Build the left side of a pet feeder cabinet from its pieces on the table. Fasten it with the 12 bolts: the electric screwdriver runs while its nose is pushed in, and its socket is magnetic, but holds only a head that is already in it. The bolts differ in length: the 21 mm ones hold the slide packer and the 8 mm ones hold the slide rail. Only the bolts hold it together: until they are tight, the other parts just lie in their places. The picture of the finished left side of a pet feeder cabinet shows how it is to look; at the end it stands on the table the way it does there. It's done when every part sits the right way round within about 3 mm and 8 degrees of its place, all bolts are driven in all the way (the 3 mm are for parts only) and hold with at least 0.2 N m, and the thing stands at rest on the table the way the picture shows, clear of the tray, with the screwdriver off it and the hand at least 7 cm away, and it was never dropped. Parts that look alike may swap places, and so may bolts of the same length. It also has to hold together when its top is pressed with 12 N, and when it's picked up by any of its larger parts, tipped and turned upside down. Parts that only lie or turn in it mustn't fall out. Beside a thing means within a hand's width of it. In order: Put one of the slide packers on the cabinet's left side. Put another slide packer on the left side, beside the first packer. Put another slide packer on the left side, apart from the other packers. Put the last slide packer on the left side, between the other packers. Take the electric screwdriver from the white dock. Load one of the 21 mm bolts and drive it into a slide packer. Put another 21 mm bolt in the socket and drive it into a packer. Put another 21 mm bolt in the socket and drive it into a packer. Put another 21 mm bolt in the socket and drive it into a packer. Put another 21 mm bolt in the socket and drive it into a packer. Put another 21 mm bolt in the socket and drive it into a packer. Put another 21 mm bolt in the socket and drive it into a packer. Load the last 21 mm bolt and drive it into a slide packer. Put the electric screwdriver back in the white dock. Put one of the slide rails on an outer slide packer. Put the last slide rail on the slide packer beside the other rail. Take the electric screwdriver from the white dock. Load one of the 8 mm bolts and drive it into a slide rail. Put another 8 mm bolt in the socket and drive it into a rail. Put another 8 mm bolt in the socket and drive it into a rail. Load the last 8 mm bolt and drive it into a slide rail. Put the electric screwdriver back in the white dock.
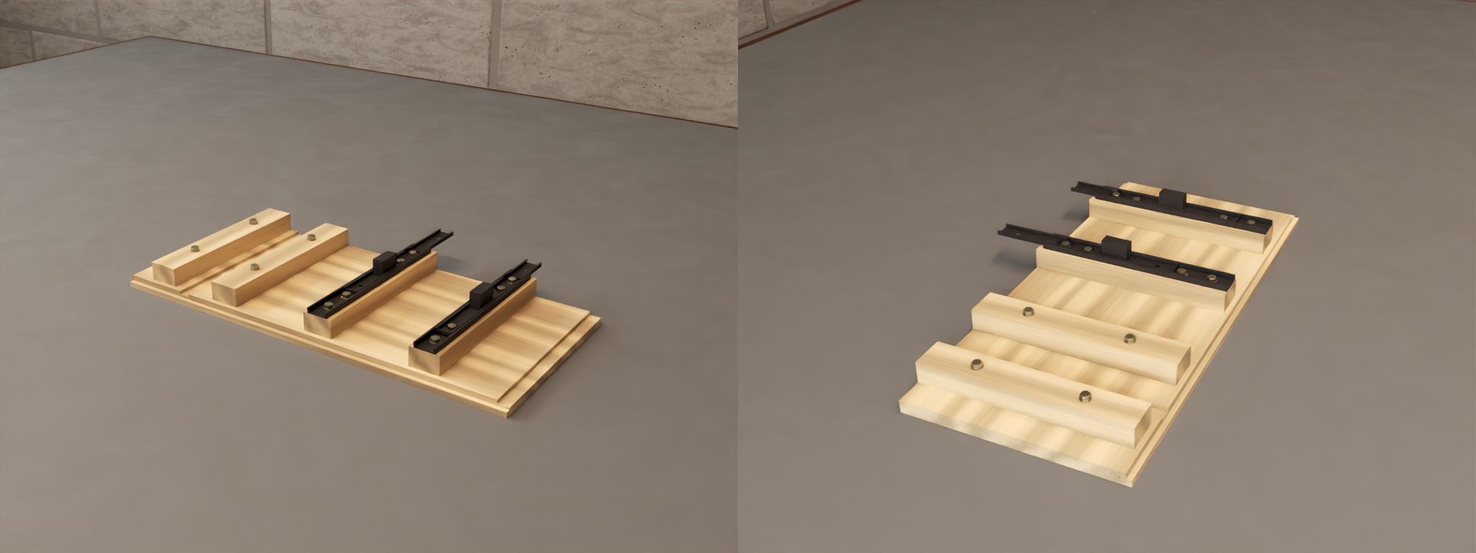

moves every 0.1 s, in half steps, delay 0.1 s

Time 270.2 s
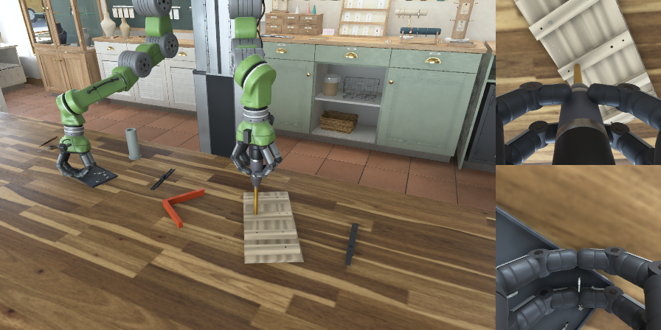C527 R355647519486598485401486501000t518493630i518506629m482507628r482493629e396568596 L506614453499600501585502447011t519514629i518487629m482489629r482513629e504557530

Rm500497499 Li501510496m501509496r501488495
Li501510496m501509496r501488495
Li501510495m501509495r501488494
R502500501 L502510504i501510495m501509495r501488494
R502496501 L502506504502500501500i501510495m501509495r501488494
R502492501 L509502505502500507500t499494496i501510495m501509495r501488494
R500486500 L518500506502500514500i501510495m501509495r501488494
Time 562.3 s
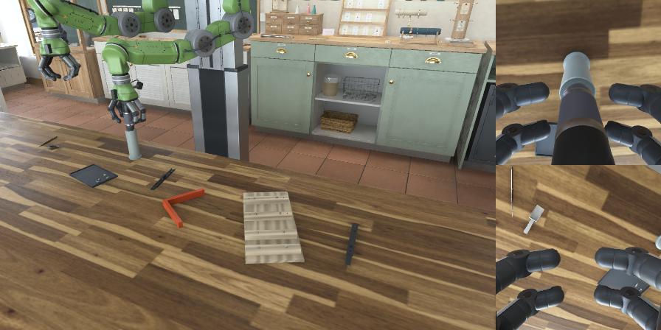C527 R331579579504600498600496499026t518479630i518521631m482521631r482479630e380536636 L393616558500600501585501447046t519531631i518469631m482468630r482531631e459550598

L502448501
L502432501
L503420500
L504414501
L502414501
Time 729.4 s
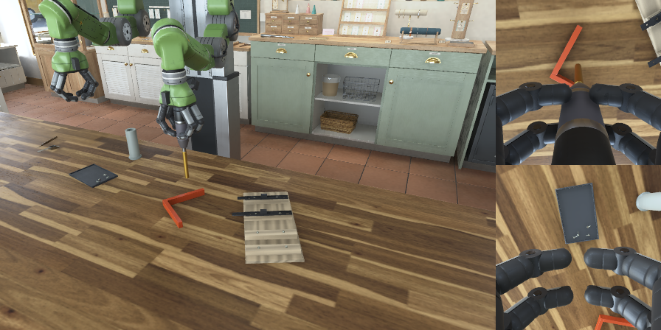C527 R371579516498600507571496570009t518487631i518513630m482513631r482487630e386538585 L456596475500600503585501447013t519515629i518487629m482488628r482515629e472550547

R499574502 Lm501504498
R498592503 Lm501504498
R499596502
R500600503 Lm501504498
R500598503 Li501509494m501504498
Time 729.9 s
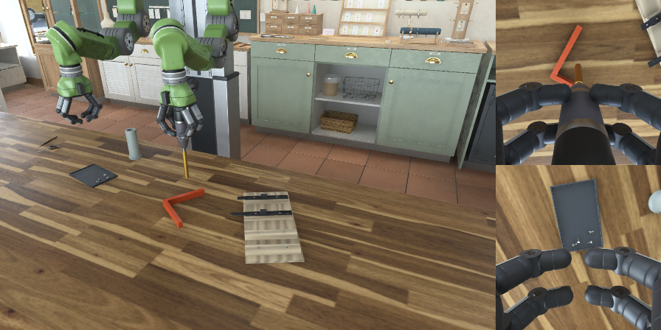C527 R371602515498600508571496570009t518487631i518513630m482513631r482487630e386550587 L456596475500600503585501447013t519515629i518487629m482488628r482515629e472551547

R500598503 Li501509494m501504498
R500598503 Li501509494m501504498
R500598503
R500596503
R499586504 Li501509494m501504498
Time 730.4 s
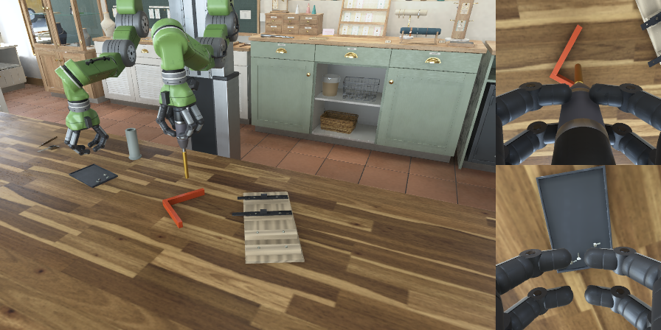C527 R371627515498600508571495570009t518487631i518513630m482513631r482487630e386559587 L456596475500600503585501447013t519515629i518487629m482488628r482515629e472551547

R498570503496500502500 Li501509494m501504498r501490494
R499550504 Li501509494m501504498r501490494
R500530503 Li501509494m501504498
R502512501 Li501509494m501504498
Li501509494m501504498
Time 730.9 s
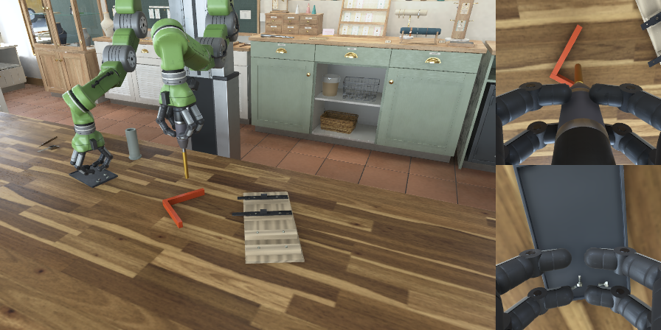C527 R371641515498600507571497570009t518487631i518513630m482513631r482487630e386562586 L456596475500600503585501447013t519515629i518487629m482488628r482515629e472551547

Li501509494m501504498
Li501509494m501504498
Li501509494m501504498
Li501509494m501504498
Li501509494m501504498r501490494
Li501509494m501504498r501490494
Li501509494m501504498r501490494
Li501509494m501504498r501490494
Li501509494m501504498r501490494
Li501509494m501504498r501490494
Li501509494m501504498r501490494
Li501509494m501504498r501490494
Li501509494m501504498r501490494
Li501509494m501504498r501490494
Li501509494m501504498r501490494
Li501509494m501504498r501490494
Li501509494m501504498r501490494
Li501509494m501504498r501490494
Li501509494m501504498r501490494
Li501509494m501504498r501490494
Li501509493m501504498r501490493
Li501509493m501504498r501490493
Li501509494m501504498r501490494
R500502503 Li501509494m501504498r501490494
R500508503497500498500 Li501509494m501504498r501490494
R500516503497500495500 Li501509494m501504498r501490494
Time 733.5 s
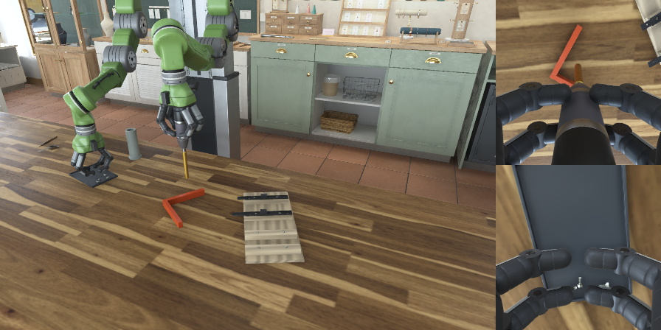C527 R371642515498600507571497570009t518487631i518513630m482513631r482487630e386562587 L456596475500600503585501447013t519515629i518487629m482488628r482515629e472551547

R500522503495500493500 Li501509494m501504498r501490494
R502522501494500495500 Li501509494m501504498r501490494
R502520504 Li501509494m501504498r501490494
R500514503 Li501509494m501504498r501490494
R502510501 Li501509494m501504498r501490494
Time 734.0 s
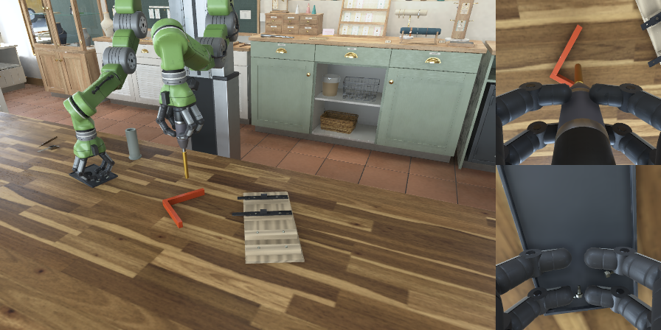C527 R372647515502600503571497570009t518487631i518513630m482513631r482487630e385563588 L456596475500600503585501447013t519515629i518487629m482488628r482515629e472551547

R500506503 Li501509494m501504498r501490494
R500504503 Li501509494m501504498r501490494
Li501509494m501504498r501490494
Rr500499501 Li501509494m501504498r501490494
Rt500501500r500500501 Li501509494m501504498r501490494
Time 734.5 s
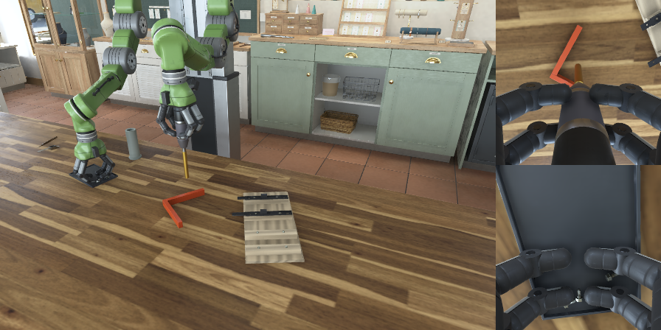C527 R372648515502600503571497570009t518487631i518513630m482512630r482488630e385563587 L456596475500600503585501447013t519515629i518487629m482488628r482515629e472551547

Rt500503499i500497499m500497499r500503499 Li501509494m501504498r501490494
Rt500505497i500494497m500494497r500506497 Li501509494m501504498r501490494
Rt500504498 Li501509494m501504498r501490494
Rt500503499i500496498m500496499r500504499 Li501509494m501504498r501490494
R499498502t500498502i500502503m500503503r500497503 Li501509494m501504498r501490494
Rt500501502i500499503m500504503r500496503 Li501509494m501504498r501490494
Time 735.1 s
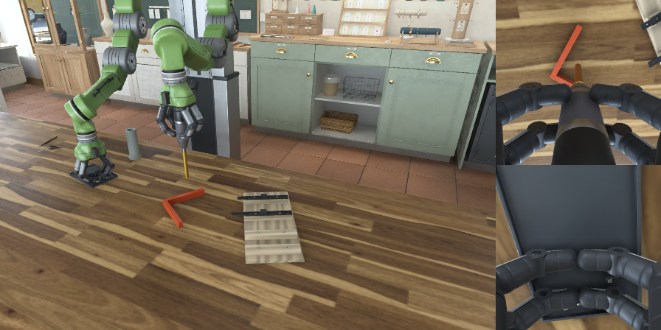C527 R372649515502600503571497570000t518492629i518507628m482508628r482493628e385563587 L456596475500600503585501447013t519515629i518487629m482488628r482515629e472551547

Rt500503502i500498503 Li501509494m501504498r501490494
Rt500504501i500496501 Li501509494m501504498r501490494
Rt500500499i500498499m500498500r500502500 Li501509494m501504498r501490494
Rt500502497i500495496m500494498r500506498 Li501509494m501504498r501490494
Rt500503497i500494496m500493497r500507497 Li501509494m501504498r501490494
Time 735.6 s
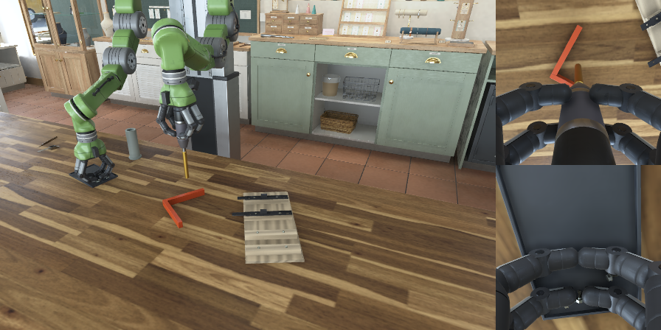C527 R372649515501600503571497570000t518494631i518507631m482510630r482490630e385563587 L456596475500600503585501447013t519515629i518487629m482488628r482515629e472551547

Rm500495498r500505498 Li501509494m501504498r501490494
Li501509494m501504498r501490494
Li501509494m501504498r501490494
Li501509494m501504498r501490494
Li501509494m501504498r501490494
Li501509494m501504498r501490494
R500498503 Li501509494m501504498r501490494
R500494503 Li501509494m501504498r501490494
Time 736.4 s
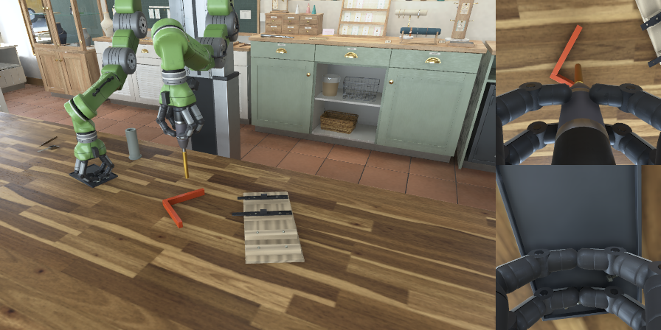C527 R372649515502600503571497570000t518494630i518506629m482507629r482493629e385563587 L456596475500600503585501447013t519515629i518487629m482488628r482515629e472551547

R500490503 Li501509494m501504498r501490494
R499486502 Li501509494m501504498r501490494
R500484503 Li501509494m501504498r501490494
R500480503 Li501509494m501504498r501490494
R500476503 Li501509494m501504498r501490494
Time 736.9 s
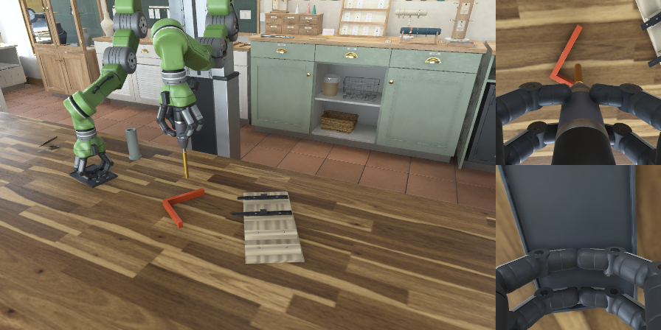C527 R372645515501600503571497570000t518494630i518506629m482507629r482493629e385563588 L456596475500600503585501447013t519515629i518487629m482488628r482515629e472551547

R499474502 Li501509494m501504498r501490494
R499476502 Li501509494m501504498r501490494
R500480503 Li501509494m501504498r501490494
R502486501 Li501509494m501504498r501490494
Li501509494m501504498r501490494
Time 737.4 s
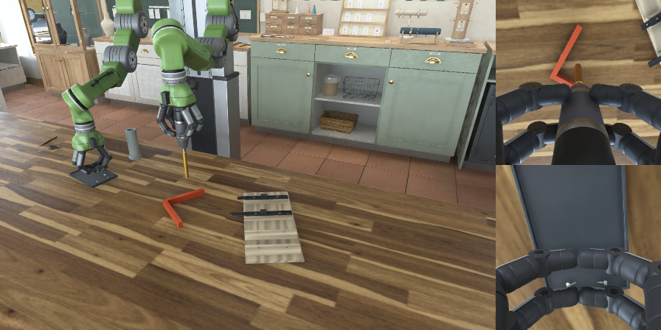C527 R372640515501600503571497570000t518494630i518506629m482507629r482493629e385562589 L456596475500600503585501447013t519515629i518487629m482488628r482515629e472551547

Li501509494m501504498r501490494
Li501509494m501504498r501490494
Li501509494m501504498r501490494
Li501509494m501504498r501490494
Li501509494m501504498r501490494
Li501509494m501504498r501490494
Li501509494m501504498r501490494
Li501509494m501504498r501490494
Li501509494m501504498r501490494
R500498500498500499500 L498496503i501509494m501504498r501490494
R505496497494502495500 L490494503502498501500i501509494m501504498r501490494
R512494491487502490500 L482492501505496504500i501509494m501504498r501489494
R521490483478504485500 L470490499508496506500i501509494m501504498r501490494
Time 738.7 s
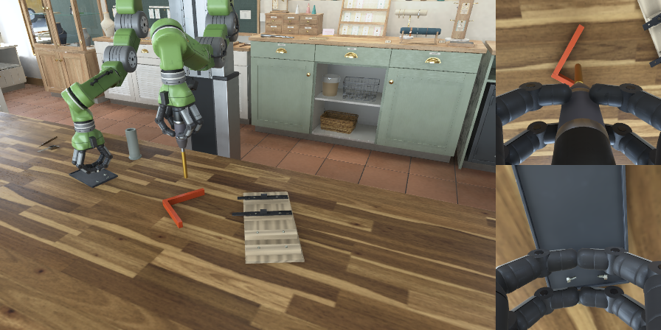C527 R373640514505600499571497570000t518494630i518506629m482507629r482493629e385563590 L454595475499600504586503448013t519515629i518487629m482488628r482515629e472549546

R530484475469506478500 L457488497511494506500i501509494m501504498r501490494
R540480465461508472500 L442486495514492508500i501509494m501504498r501490494
R549476457453508466500 L433482495517488511500i501509494m501504498r501489494
R557474448445510457500 L424484493519486512500i501509494m501504498r501489493
R562472444443510453500 L418484491520486513500i501509494m501504498r501490493
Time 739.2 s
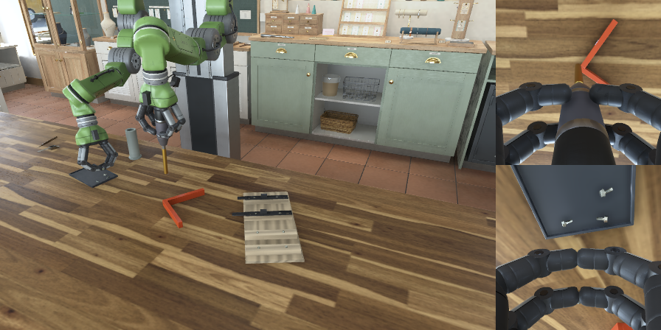C527 R385635503529589464576502565000t518494630i518506629m482507629r482493629e386567601 L439593474491598517589516457013t519515629i518487628m482488628r482515629e467541537

R559472445445510454500 L413486490523486513500i501509494m501504498r501490493
R551474448451508459500 L416486490521486512500i501509494m501504498r501490494
R542476457460506466500 L422488492520488511500i501509494m501504498r501490494
R534480466468506472500 L433488495518488509500i501509494m501504498r501490494
R526486477478504480500 L443490498515490510500i501509494m501504498r501490494
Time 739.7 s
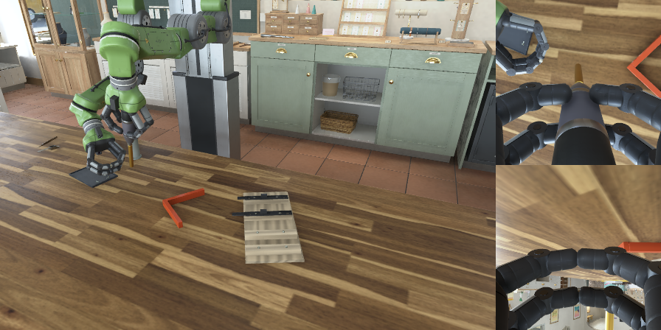C527 R398628489550556433580499559000t518494630i518506629m482507629r482493629e386571604 L418590472479591535591531472013t519515629i518487628m482488628r482515629e458530523

R517492488486502486500 L456492498512492507500i501509494m501504498r501490494
R508496496492500494500 L469492501506496505500i501509494m501504498r501490494
L480494502503498502500i501509494m501504498r501490494
L492496504502498501500i501509494m501504498r501490494
Li501509494m501504498r501490494
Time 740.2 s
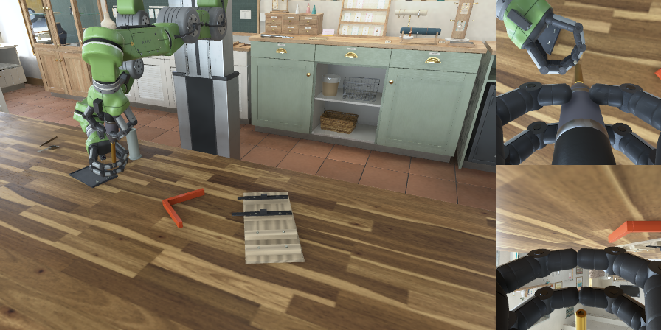C527 R400627487552548430581498559000t518494630i518506629m482507629r482493629e386571604 L410589472475588540591536478013t519515629i518487628m482488628r482515629e455526518

L502496501i501509494m501504498r501490494
Li501509494m501504498r501490494
Li501509494m501504498r501490494
Li501509494m501504498r501490494
Li501509494m501504498r501490494
Li501508494m501504498r501490494
Li501508494m501504498r501490494
Li501508494m501504498r501490494
Li501508494m501504498r501490494
Li501508494m501504498r501490494
Li501508494m501504498r501490494
Li501508494m501504498r501490494
Li501508494m501504498r501490493
Li501508494m501504498r501490493
Li501508494m501504498r501490493
Li501508494m501504498r501490493
Li501508494m501504498r501490493
L499494504498498499500i501508495m501503499r501490494
L493492509495494493500t499500500i501507495m501503499r501491495
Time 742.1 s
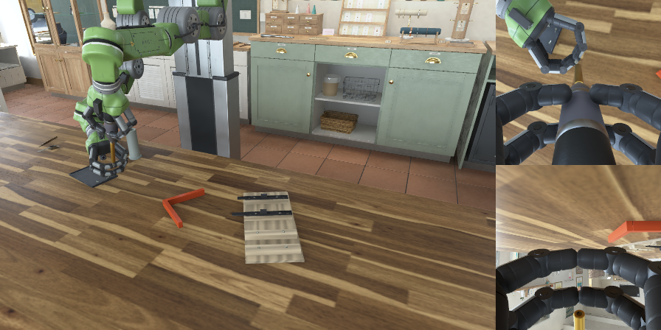C527 R400627487552548430581498559000t518494630i518506629m482507629r482493629e386571604 L410589471474588540591536478013t519515629i518487628m482488628r482515629e455526518

L486490514493490487500i501507495m501502499r501491495
L480490522491486480500i501506496m501502499r501492495
L477488525489482479500i501506496m501502499r501492495
L480488522489484481500i501506496m501502499r501492495
L486490514491490488500i501505496m501501499r501492495
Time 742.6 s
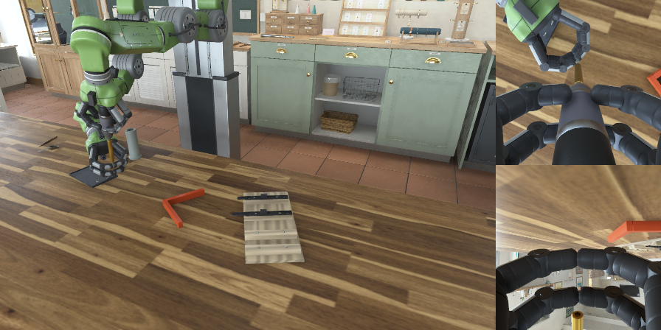C527 R400627487552548430581498559000t518494630i518506629m482507629r482493629e386571604 L405587475484594530597520488013t518516629i518487628m482488629r482515629e452527526

R502498501 L492494507497496495500i501505496m501501499r501492495
Li501505496m501501499r501493495
Li501505496m501502499r501493495
Li501505497m501502500r501493496
Li501505497m501502500r501493496
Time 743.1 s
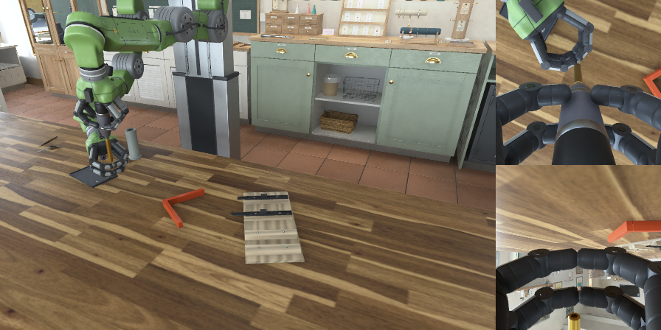C527 R400627487552548430581498559000t518494630i518506629m482507629r482493629e386571604 L405587475486595528598518490014t518516629i518487628m482488628r482514629e451527526

Li501505497m501502500r501493496
Li501505497m501502500r501493496
Li501505496m501502499r501493495
Li501505496m501502499r501493495
Li501505497m501502499r501493495
Li501505497m501502500r501493496
Li501505497m501502500r501493496
Li501505497m501502500r501493496
Li501505497m501502499r501493495
Li501505497m501502499r501493495
Li501505497m501502499r501493495
Li501505497m501502499r501493495
Li501505497m501502499r501493495
Li501505497m501502499r501493495
Li501505497m501502499r501493495
Li501505497m501502499r501493495
R500496500 Li501505497m501502499r501493496
R498492499 Li501505497m501502499r501493496
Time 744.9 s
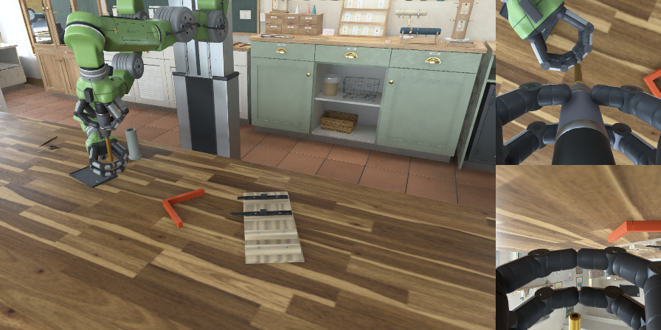C527 R400627487552548430581498559000t518494630i518506629m482507629r482493629e386571604 L404587476486595528598518489014t518516629i518487628m482488629r482514629e451527526

R498488496 Li501505498m501502500r501493496
R500488497 Li501505497m501502499r501493495
R500488497 Li501505497m501502499r501493495
R501488498 Li501505497m501502499r501493495
R501488498 Li501505497m501502499r501493495
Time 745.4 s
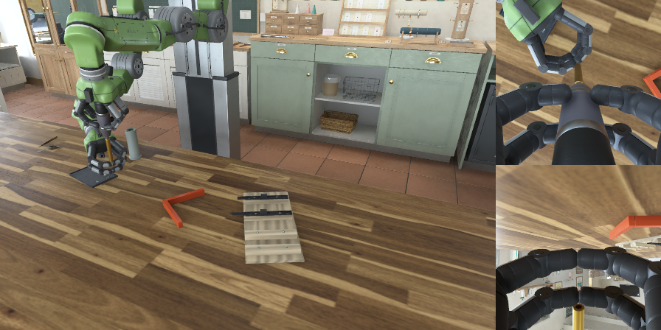C527 R400624485552548430581498559000t518494630i518506629m482507629r482493629e386571603 L404587476486595528598518489014t518516629i518487628m482488629r482514629e451527526

R503490500 Li501505497m501502499r501493495
R502492501 Li501504497m501502499r501493495
R502494501 Li501504497m501502499r501493495
Li501504497m501502499
R500494503 Li501504497m501502499
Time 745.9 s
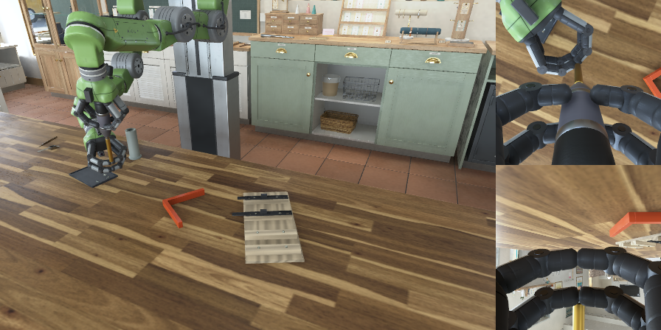C527 R400623485552548430581498559000t518494630i518506629m482507629r482493629e386571603 L405587476486595528598518489014t518516629i518487628m482488629r482514629e451527526

Li501504498r501493496
R499496502 Lt500499500i501504498r501493496
R500496500 Li501504498r501493496
R501496498 Lr501493496
Li501505497m501502499
